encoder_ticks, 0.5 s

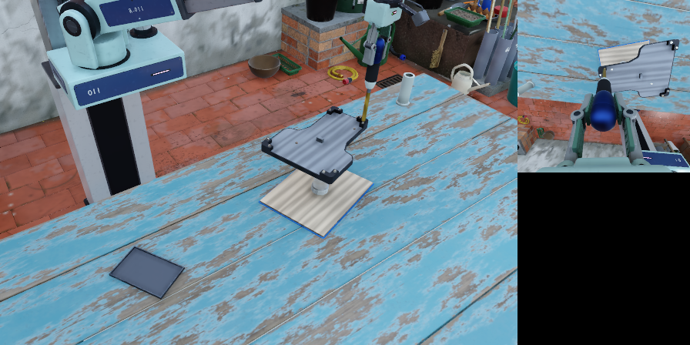R joints -38 106 177 177 1 -107 28, 662 478 393, -3 0 -100, 18 -98 0, 34. Torso joints 665. Base. Camera 1347 -303 878, -64 42 -65, 55 83 0
1620,3255,177,177,2060,826,2363,34,665,0,0,2048

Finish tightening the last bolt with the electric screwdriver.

1604,3261,176,176,2060,819,2379,0,665,0,0,2048
